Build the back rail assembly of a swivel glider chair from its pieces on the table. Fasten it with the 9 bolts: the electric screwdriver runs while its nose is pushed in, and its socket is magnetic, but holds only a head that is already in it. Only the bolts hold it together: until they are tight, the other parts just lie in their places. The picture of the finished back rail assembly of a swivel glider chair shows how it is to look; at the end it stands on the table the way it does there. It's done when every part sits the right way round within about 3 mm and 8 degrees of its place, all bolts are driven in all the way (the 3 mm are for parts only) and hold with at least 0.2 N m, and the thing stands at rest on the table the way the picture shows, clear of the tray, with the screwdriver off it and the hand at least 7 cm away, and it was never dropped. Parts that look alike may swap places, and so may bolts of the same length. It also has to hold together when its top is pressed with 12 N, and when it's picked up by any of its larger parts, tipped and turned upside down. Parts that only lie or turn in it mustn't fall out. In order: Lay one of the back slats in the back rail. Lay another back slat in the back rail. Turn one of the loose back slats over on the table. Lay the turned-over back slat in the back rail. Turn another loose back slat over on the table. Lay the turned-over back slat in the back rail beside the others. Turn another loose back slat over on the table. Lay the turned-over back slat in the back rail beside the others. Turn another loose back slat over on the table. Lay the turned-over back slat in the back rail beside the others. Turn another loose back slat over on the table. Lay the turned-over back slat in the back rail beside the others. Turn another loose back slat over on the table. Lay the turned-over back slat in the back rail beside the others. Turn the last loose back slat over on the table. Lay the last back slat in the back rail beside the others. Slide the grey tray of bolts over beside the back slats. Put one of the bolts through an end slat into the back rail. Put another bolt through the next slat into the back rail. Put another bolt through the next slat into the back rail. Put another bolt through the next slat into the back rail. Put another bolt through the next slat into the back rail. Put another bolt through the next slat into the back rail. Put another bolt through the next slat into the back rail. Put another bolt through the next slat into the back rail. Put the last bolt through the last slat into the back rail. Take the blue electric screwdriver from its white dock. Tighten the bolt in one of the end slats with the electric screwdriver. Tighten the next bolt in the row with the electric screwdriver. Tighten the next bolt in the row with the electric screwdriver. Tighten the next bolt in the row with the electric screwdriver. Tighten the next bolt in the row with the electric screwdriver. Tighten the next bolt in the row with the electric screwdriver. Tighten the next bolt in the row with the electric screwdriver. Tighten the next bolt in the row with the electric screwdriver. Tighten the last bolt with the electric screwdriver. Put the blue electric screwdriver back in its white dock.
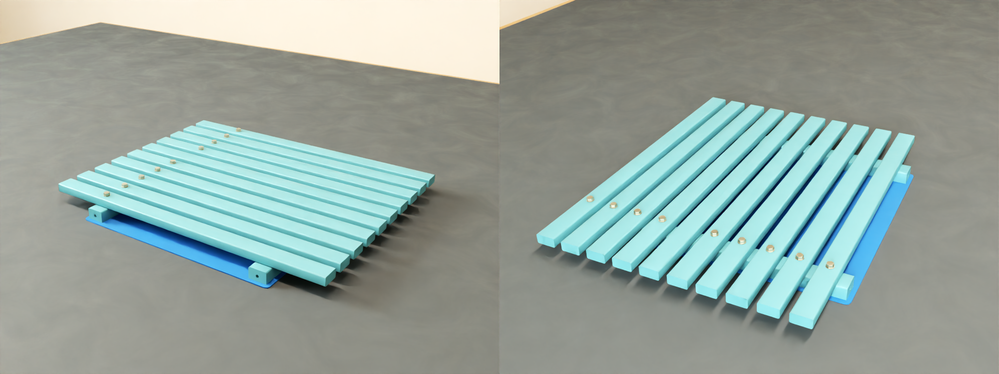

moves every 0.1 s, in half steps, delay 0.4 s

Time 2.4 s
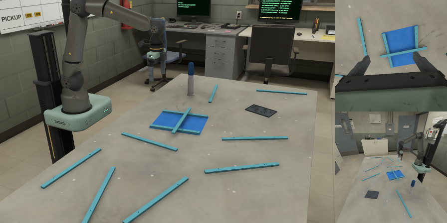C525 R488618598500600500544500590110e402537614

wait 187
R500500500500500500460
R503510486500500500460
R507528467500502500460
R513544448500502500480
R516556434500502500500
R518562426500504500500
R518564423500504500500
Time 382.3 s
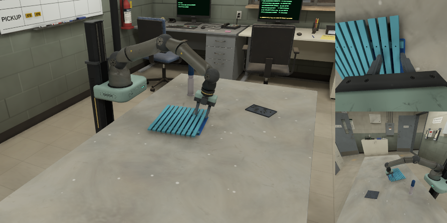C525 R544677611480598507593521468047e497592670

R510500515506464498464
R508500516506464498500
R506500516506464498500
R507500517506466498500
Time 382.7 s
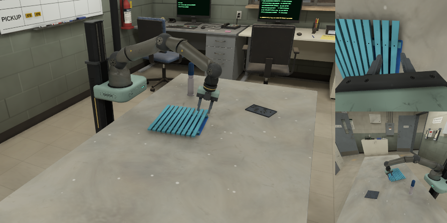C525 R547672612481598506597520484047e497590671

R507498517506466498500
R506500516507464500500
R506500516506464501500
R506500516506464501500
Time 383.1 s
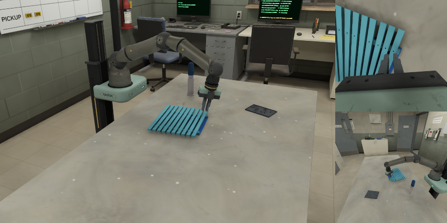C525 R549672616481598505597519512011e497589672

R505498518507464500500
R506500516507464503500
R504500514507464503500
R504502514507466503500
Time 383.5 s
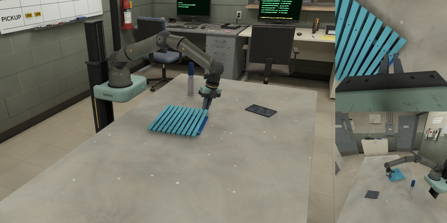C525 R550672619480598504590517539011e497588673

R505498511504466502500
R507500514505464504500
R506500513505464504500
R507500510505464504500
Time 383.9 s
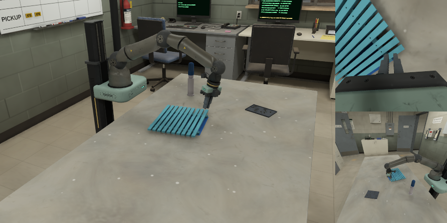C525 R552672623477597503575515564011e497587674

R507498510505464504500
R507500510505466504500
R508500509503466505500
R511500509504464507500
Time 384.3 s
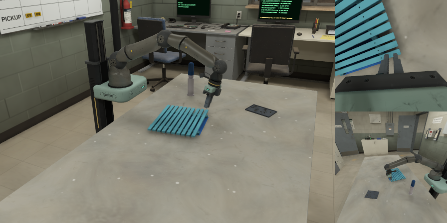C525 R553672626474597500555514583011e498587675

R510500508504464507500
R509500506502464506500
R512500507502464506500
R513500506502464506500
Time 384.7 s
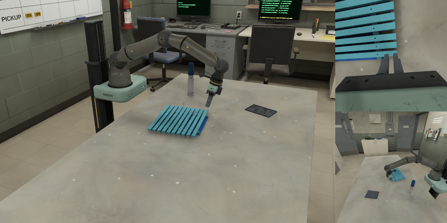C525 R554671628472596496530513595011e499588677

R514500503502464506500
R515500504502466506500
R517500503500466507500
R518498502499464506500
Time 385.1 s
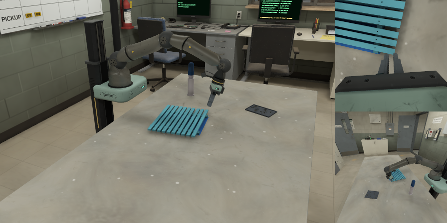C525 R557671630469594490501511599011e500589678

R520498501499464506500
R522500500499464506500
R524500501499464506500
R524500501497464507500
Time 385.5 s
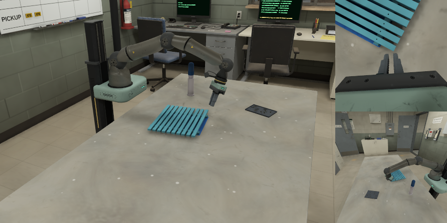C525 R560671630468593482473509596011e502591680

R526500499497464507500
R528500498497466507500
R528498498496466505500
R529498500496464505500
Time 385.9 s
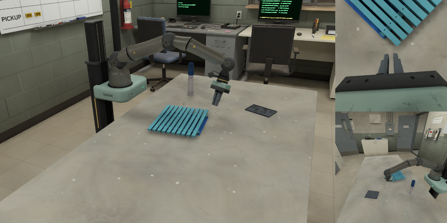C525 R565671630470591472447508584011e504592683

R531500499496464505500
R533502499496464505500
R533500499495464503500
R535498498495464503500
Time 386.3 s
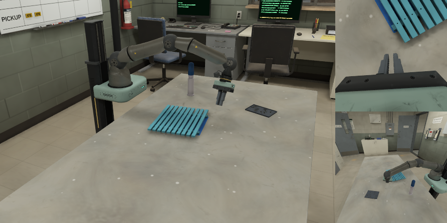C525 R571671630475589463426507567011e505594685

R536498500495464503500
R536500500495464503500
R537498502494464502500
R539498501494464502500
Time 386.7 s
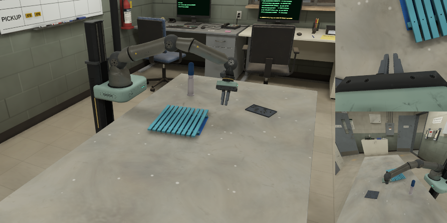C525 R578671630483587454410505543011e507595687

R540498502494464502500
R540498502493464500500
R540498502493464500500
R540498502493464500500
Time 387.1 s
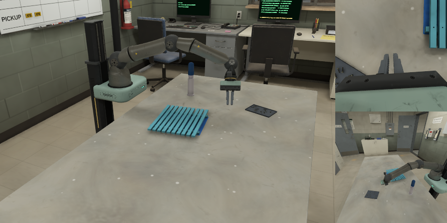C525 R587671630495585447401504516011e507596689

R540500502493464500500
R541498504494464499500
R541498504494466499500
R538500503494466499500
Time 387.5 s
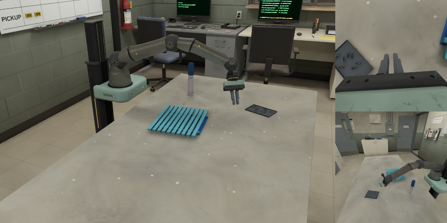C525 R596670630509582443401503488011e507596690

R538500506493464497500
R538498506493464497500
R536498507495464496500
R533500507495466496500
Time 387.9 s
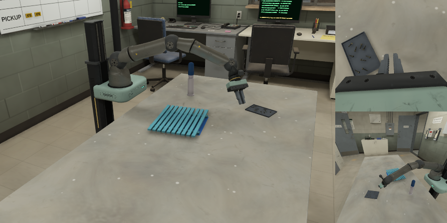C525 R605670631525579444408502461011e507596689

R525500505496474498500
R512500504499488498500
hold
hold
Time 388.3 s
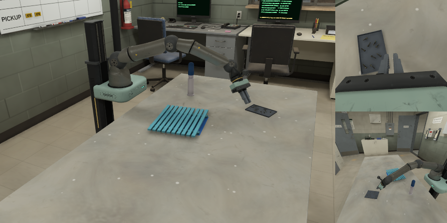C525 R613670633541576450422501437011e506596686

hold
hold
hold
hold
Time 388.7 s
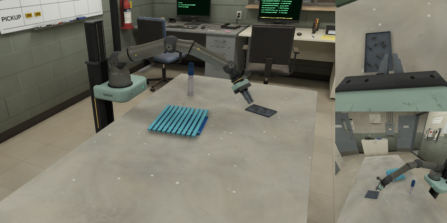C525 R617669633548574453430500429011e506597684

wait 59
R500508500
R500526500
R500540500
R500540500
R500532500
R500526500
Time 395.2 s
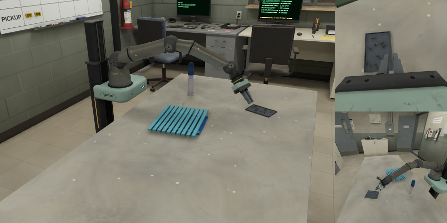C525 R616670633548574453430501429011e506597684

R500518500
R500510500
R500508500
hold
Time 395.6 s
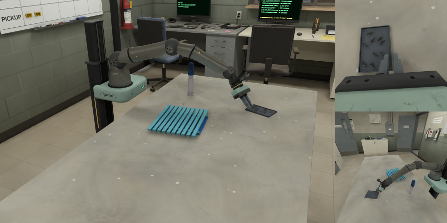C525 R616678633548574453430501429011e508601684

hold
hold
hold
hold
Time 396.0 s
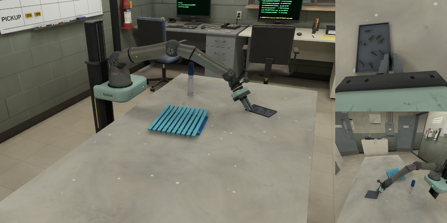C525 R617681633548574453430501429010e508603684

hold
R500502500
R500500500
hold
hold
R500500500500500500489
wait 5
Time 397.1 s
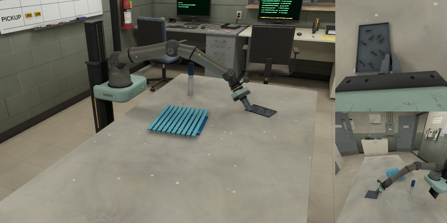C525 R617681633548574453430501429002e508603684

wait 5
R496500498
R492500498500498500500
R486500497
R484500498
R484500498
R486500497498498501500
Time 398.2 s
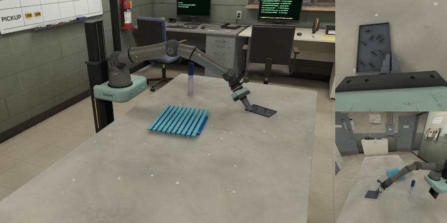C525 R617681633548574454430501429003e508602684

R486500497
R485500496
R485500496501500502500
R483500497
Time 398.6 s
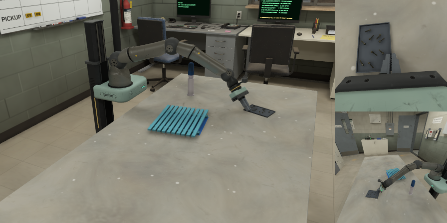C525 R614681633549574454431501428003e507599684

R483500497
R483500497498498501500
R485500496
R483500497
